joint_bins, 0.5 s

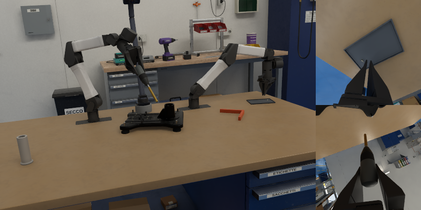R joints 61 -21 103 44 126 38, 285 -53 1043, 83 29 -48, -20 95 23, 37. L joints -86 48 53 78 89 37, 123 735 809, 2 2 -100, -84 -54 -2, 8. Camera 1686 -300 1251, -94 22 -26, 24 97 -6

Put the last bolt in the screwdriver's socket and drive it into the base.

128 128 128 128 128 128 92 126 130 131 123 141 223 25
